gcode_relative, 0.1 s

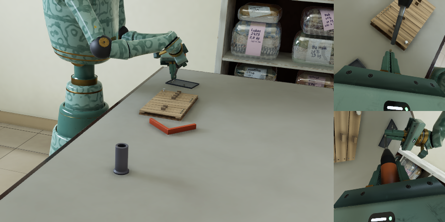R 472 29 176, 6 84 -54, -61 46 64, 37. L 414 124 70, 31 -62 -72, -89 -45 0, 2. Base. Camera 902 -1881 643, -23 91 -34, 96 27 6

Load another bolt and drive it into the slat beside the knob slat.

T1 G91 G1 X0.0 Y0.0 Z0.0 A0.0 B0.0 C0.0 S0.2
T2 G91 G1 X-0.1 Y-0.4 Z0.3 A0.2 B-0.1 C0.0 S0.0
